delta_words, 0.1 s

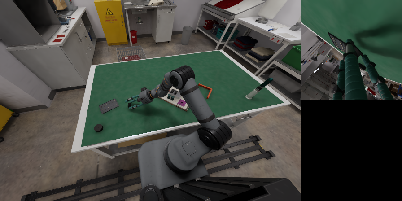R -172 673 473, -83 56 3, 56 83 -3, 56. Base. Camera 721, 0 80 60, 100 0 0

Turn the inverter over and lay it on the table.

R right 1 down 2 away 3 tipaway 1 tipleft 12 close 7 B500500500
